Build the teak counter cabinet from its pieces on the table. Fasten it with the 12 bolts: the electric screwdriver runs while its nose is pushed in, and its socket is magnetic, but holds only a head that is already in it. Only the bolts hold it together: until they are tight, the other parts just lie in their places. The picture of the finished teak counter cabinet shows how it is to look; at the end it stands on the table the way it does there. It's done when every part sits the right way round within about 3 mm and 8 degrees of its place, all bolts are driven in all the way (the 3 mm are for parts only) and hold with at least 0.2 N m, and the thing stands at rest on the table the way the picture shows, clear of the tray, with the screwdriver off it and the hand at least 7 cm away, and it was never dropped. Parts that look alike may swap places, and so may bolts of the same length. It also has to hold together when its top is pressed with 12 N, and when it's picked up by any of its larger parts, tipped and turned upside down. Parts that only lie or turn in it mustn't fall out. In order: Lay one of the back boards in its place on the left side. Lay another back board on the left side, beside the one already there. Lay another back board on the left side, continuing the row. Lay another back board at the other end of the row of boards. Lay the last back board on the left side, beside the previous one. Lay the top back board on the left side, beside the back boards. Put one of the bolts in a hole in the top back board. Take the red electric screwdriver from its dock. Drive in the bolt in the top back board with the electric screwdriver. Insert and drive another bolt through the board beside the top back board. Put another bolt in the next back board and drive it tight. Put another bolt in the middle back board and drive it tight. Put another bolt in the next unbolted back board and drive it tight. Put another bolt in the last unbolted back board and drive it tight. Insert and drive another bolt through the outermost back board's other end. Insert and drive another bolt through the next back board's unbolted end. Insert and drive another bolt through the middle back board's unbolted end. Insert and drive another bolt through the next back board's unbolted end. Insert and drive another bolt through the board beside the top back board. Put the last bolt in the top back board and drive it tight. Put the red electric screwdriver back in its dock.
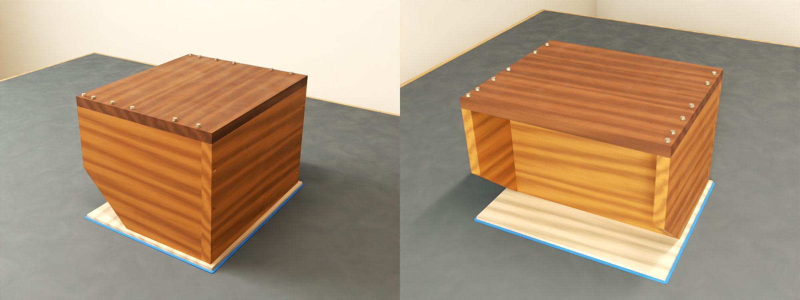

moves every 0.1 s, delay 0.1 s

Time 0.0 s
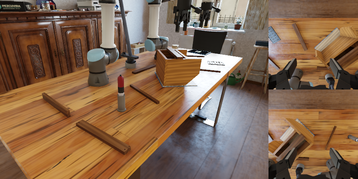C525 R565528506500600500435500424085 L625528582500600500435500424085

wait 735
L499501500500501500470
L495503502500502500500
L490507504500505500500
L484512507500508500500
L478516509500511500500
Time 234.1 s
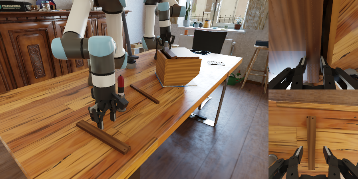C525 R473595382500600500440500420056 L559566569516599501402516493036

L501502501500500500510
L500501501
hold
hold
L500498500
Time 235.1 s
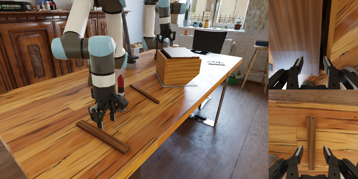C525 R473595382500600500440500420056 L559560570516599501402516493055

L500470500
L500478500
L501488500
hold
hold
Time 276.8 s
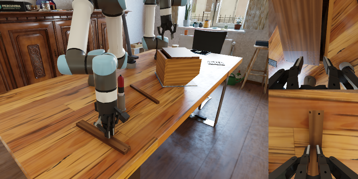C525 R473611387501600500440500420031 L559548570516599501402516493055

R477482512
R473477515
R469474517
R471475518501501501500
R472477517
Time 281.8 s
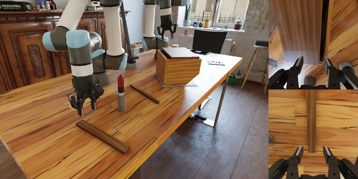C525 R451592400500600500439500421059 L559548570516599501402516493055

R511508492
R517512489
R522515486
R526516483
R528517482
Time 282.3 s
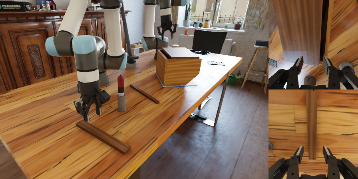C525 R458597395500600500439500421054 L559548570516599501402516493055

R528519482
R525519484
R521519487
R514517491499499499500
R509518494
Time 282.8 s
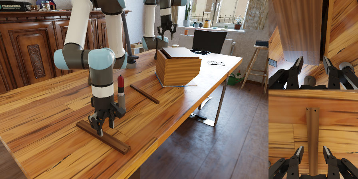C525 R472607386500600500439500421054 L559548570516599501402516493055

R504515496
R502513498
R501510499
R500508501
hold
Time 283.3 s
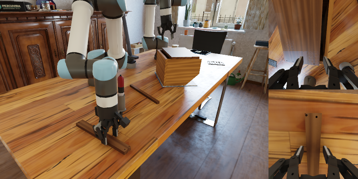C525 R474614384501600500440500420054 L559548570516599501402516493055

R500501500
hold
R500500500500500500460
R500500500500500500460
R500500500500500500460
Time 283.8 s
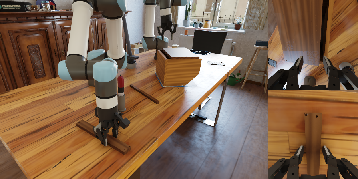C525 R474616384501600499440500420040 L559548570516599501402516493055

R500500500500500500490
R500500500500500500490
R500500500500500500490
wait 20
R500499500 L499499498499500501500
R499496500 L498498496498500502500
R500490501501500500500 L497497492496500504500
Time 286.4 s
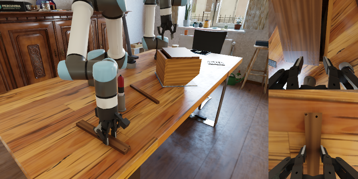C525 R474615384501600499440500420036 L559548569515599500401515493055

R502482503501500499500 L495495487494500507500
R504474505502499497500 L493493482492500510500
R505466509505498495500 L492492478490500512500
R507459512507498492500 L491490474488500514500
R510456515509497490500 L491489473487500515500
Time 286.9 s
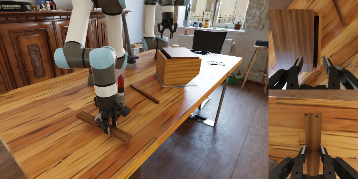C525 R476605386505600503441505419036 L556545562502599489400501492055

R511454518510497489500 L490489472487500515500
R511452518511496488500 L490489473487500515500
R512450518511496487500 L489489474487500516500
R512450519511496487500 L489489474487500516500
R512450520511496486500 L489489474488500516500
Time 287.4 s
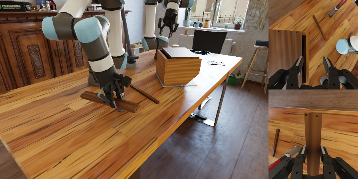C525 R482577397526594521451531419036 L550538546473590465405470495055

R513450520511497486500 L489489474488500516500
R513451520511497486500 L489489475487500516500
R513452520510496486500 L490488475487500516500
R514451521511496486500 L489488474488500516500
R515450520511497486500 L489489473488500516500
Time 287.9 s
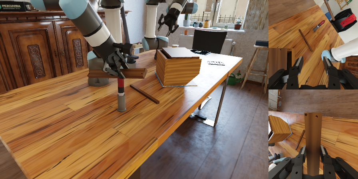C525 R489551408546581538466555424036 L544532532451570448417445505055

R514450520510497485500 L489488473487500516500
R513452522510497485500 L490488474487501517500
R515457524510497485500 L489488475488501517500
R518463528510497485500 L490489475488501517500
R521470532510497485500 L489488475487501516500
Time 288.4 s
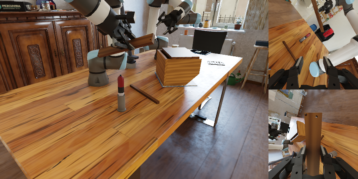C525 R496528419560562550484571432036 L539526519436544438433427517055

R523476535510498485500 L490489475488501516500
R525481539510498485500 L490490477489502516500
R527484542509498485500 L492492480490502514500
R528486543509498485500 L494494485492502511500
R528486542509499486500 L496495490494501508500
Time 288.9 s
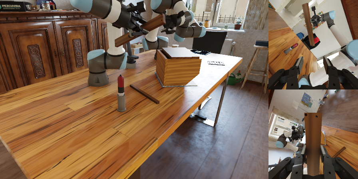C525 R511515441571533562509583445036 L533520506426512433456417534055

R529485543509499485500 L497497493496501506500
R528485543508499486500
R525486540508499487500 L499500499499500501500
R521488535507499489500
R515491526505499491500
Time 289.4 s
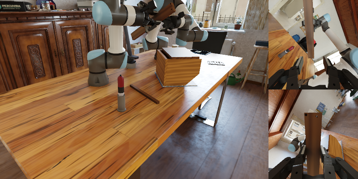C525 R525507463575505565531585457036 L532518504425504433461416538055

R510494518503500493500
R506496511502500496500 L500500500
R503498505
hold
hold
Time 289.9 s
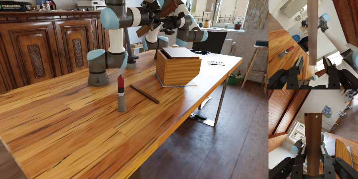C525 R529505470575497566538584461036 L532518504425504433461416539055

hold
hold
hold
R500500500
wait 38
L500500500500500500503
L497500497500500500503
L493500493500500500495
L487501488
L483503483
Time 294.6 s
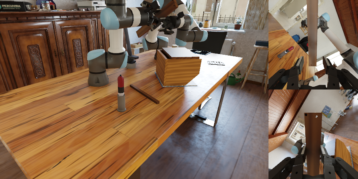C525 R529505470575497566538584461036 L531518502425504434461416539053

R500500500501500500500 L482504481
L481503481499499501500
L484502484499499501500
L486501488
L492500493
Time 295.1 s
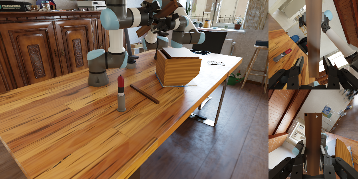C525 R529505470575496566538584461036 L521520493425503433462416539053

L494501496
L497500498
L499499499
hold
L501500500500500500460
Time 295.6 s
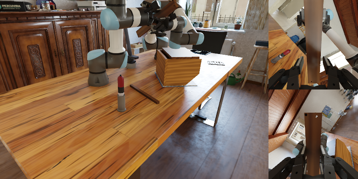C525 R529505470575496566538584461036 L518520491426503433462416539053

L501500500500500500460
L500500500500500500460
L500500500500500500490
L500500500500500500490
L500500500500500500490
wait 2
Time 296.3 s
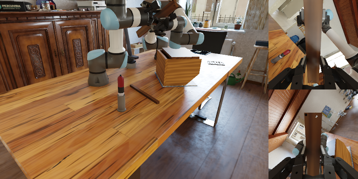C525 R529505470575496566538584461036 L518520491426503433462416539036

hold
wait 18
R500500500500500500519
hold
hold
hold
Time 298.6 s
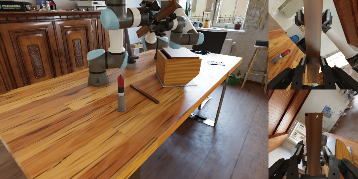C525 R529505470575496566538584461055 L518520491426503433462416539036

hold
R498500498
R495500496
R491501492
R487502488
R484505487499500502500 L501500502501500499500
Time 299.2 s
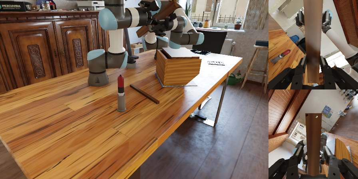C525 R527505468575496566538584461055 L518520491426503433462416539036

R483508487499500504480 L502502505502500497500
R485513492498500507500 L504504510504499494500
R489519497497500510500 L506508515506499492500
R495523506496500513500 L507510521508499489500
R498528512495501515500 L509513525510499486500
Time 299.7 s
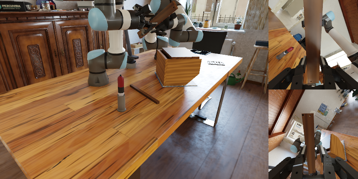C525 R519511463575505566530586459035 L520522495427511433456417534036

R501530516493502517500 L511513529511499484500
R503531516493502518500 L512513531512499483500
R504532516493502519500 L512513532512498483500
R503533515493503519500 L512513531513498483500
R503532516492504518500 L511514531513499483500
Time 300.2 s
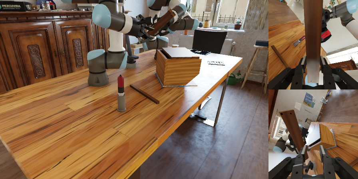C525 R519526470572529563507587452035 L525528508433538436437425521036

R502531517492504518500 L511514530513500484500
R501531517492504518500 L511513531512500484500
R500532516492505518500 L511513532512500484500
R500532516492505518500 L511513531512499484500
R501532516491505517500 L511513530512499484500
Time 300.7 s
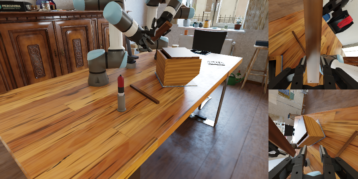C525 R520543478561558554477579443035 L531536525450569447417444506036

R502532516491506516500 L511513529512500484500
R502532517491506516500 L512513530513500484500
R502532516491506516500 L513513530513500484500
R502531515490507516500 L513512530512500484500
R501531516490507516500 L513513529512500485500
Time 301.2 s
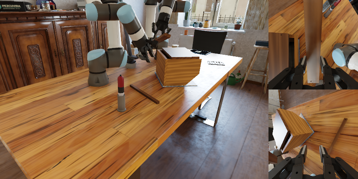C525 R521561486545580540450559437035 L538544542473590465405469496036

R500530516490507515500 L512513528513500485500
R501531516490507515500 L512513528513500485500
R501532515490507514500 L511512529512500485500
R501531515490507514500 L511513525511499487500
R500529515489507513500 L509514521509499489500
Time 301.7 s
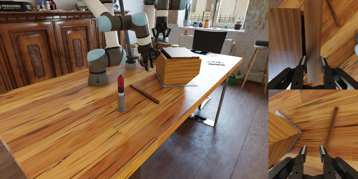C525 R522578494524595521429531437035 L545551559498599487400497493036

R499526514490506512500 L507516516507500491500
R499522512492505510500 L505514510505500494500
R500517508494504507500 L502512505503500497500
R501511506495503505500 L500508502
R501506503 L500505500
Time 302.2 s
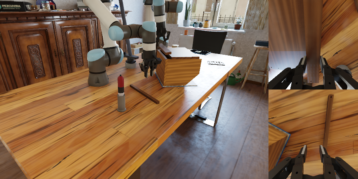C525 R522592501504600503418505443035 L549559568514599501401514494036

R500502501
hold
hold
hold
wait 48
L500501500500500499500
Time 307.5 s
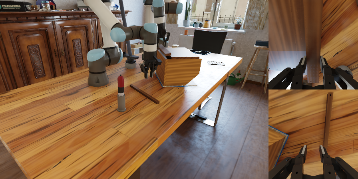C525 R522594502501600500417501444035 L549561568515599501401515494036

L500503500
L500505501
L501505501
L501505500500499499500
L501505500
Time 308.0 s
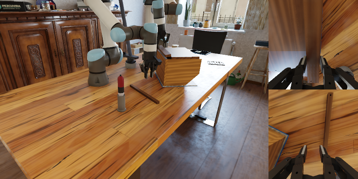C525 R522594502501600500417501444035 L549563569516599501401516494036

L501506500
L501505500
L501504500
L501503500
L501503500
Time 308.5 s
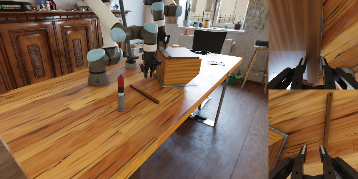C525 R522594502501600500417501444035 L550566569516599501402516493036

L500502500
L500502500
hold
L500500500500500500500
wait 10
L500500500500500500515
L500500500500500500510
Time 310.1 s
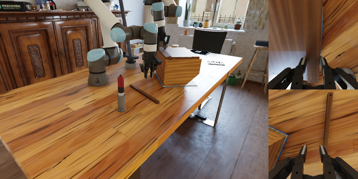C525 R522594502501600500417501444035 L550566569517599501402517493036

hold
hold
L500499500
L500497500
L500492500500500500509
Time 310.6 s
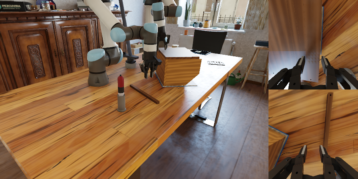C525 R522594502501600500417501444035 L550566569517599501402517493046

L500484500
L500475500
L500468500
L500466500
L500473500
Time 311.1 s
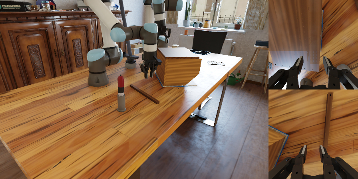C525 R522594502501600500417501444035 L550556569517599501402517493055

L501482500
L501492500
L500497499
hold
hold
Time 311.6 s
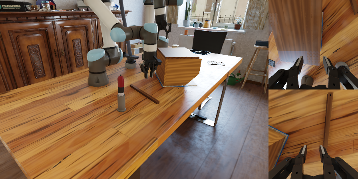C525 R522594502501600500417501444035 L550547569517599501402517493055

hold
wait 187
R500501498500500500503
R500503495500500500503
R499506490500500500503
R498510484500500500496
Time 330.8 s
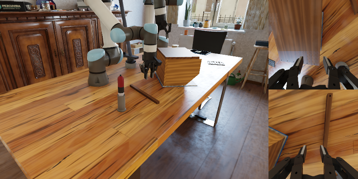C525 R522595501501600500417501445038 L550547569517599501402517493055

R497513477
R498515472
R498516470
R497517470
R497517474
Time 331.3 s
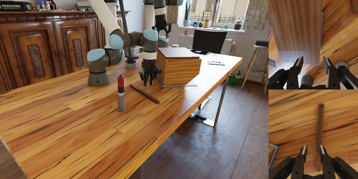C525 R521603487501600501417501444034 L550547569517599501402517493055

R498517480
R499516486
R499515491
R499514496
R500512499
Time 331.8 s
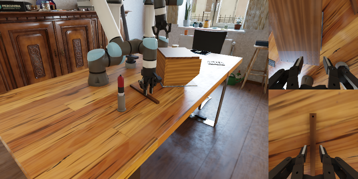C525 R520611478500600501417501445034 L550547569517599501402517493055

R500510500
R500507500
R501504500
hold
R500500500
